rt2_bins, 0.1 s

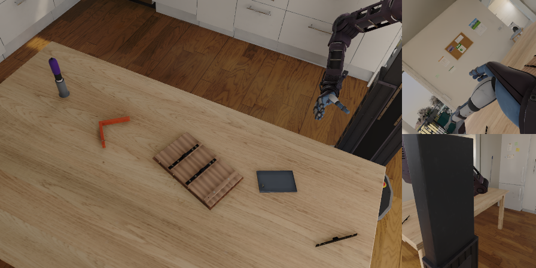R 399 -285 326, 77 62 13, 61 -78 11, 81, tips 12 -10 103, 18 89 104, 4 89 105, -11 90 102, -24 88 86. Base. Camera 1345 -390 1208, -57 -23 -79, -43 90 6

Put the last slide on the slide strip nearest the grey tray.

0 128 128 128 128 128 128 0 128 128 128 128 128 128 128 128 128 128 128 128 128 128 128 128 129 128
